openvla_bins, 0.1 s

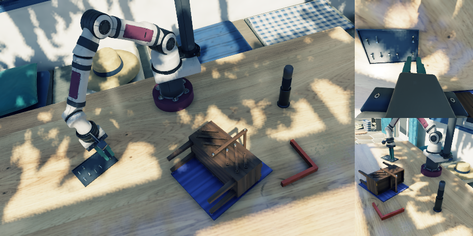R -249 134 1154, 26 57 78, 74 -63 22, 13. Camera 947, -14 -66 -74

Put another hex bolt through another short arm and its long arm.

129 131 131 128 128 128 42
